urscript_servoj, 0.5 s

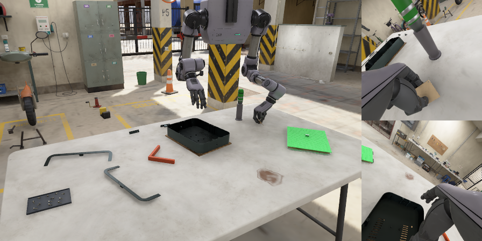R joints -14 7 130 11 -75 -5, 401 -269 213, 9 2 -100, 98 17 9, 96, tips 15 -12 123, 26 105 124, 5 106 125, -16 106 122, -40 102 103. L joints -18 -2 106 30 -90 -94, 250 180 18, 1 8 -100, 5 100 8, 5, tips 16 -38 123, 21 -58 125, 5 -58 125, -12 -43 56, -28 -40 51. Torso joints 568. Base. Camera 1694 -615 641, -91 18 -37, 19 98 -1
servoj([-0.2426, 0.1219, 2.2769, 0.1895, -1.3007, -0.0802]) # right
rq_move(0) # right
set_thumb([0.015, -0.012, 0.123]) # right
set_index([0.026, 0.105, 0.124]) # right
set_middle([0.005, 0.106, 0.125]) # right
set_ring([-0.016, 0.106, 0.122]) # right
set_little([-0.040, 0.102, 0.103]) # right
servoj([-0.3150, -0.0332, 1.8570, 0.5315, -1.5784, -1.6428]) # left
rq_move(241) # left
set_thumb([0.016, -0.038, 0.123]) # left
set_index([0.021, -0.058, 0.125]) # left
set_middle([0.005, -0.058, 0.125]) # left
set_ring([-0.012, -0.043, 0.056]) # left
set_little([-0.028, -0.040, 0.051]) # left
set_torso([0.568])
set_base([0.000, 0.000, 0.0000])

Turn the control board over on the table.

servoj([-0.2422, 0.1197, 2.2770, 0.1885, -1.3015, -0.0814]) # right
servoj([-0.3232, -0.0064, 1.9006, 0.5835, -1.6033, -1.6180]) # left
rq_move(255) # left
set_thumb([0.016, -0.045, 0.121]) # left
set_index([0.021, -0.054, 0.124]) # left
set_middle([0.005, -0.054, 0.123]) # left
set_little([-0.028, -0.041, 0.051]) # left
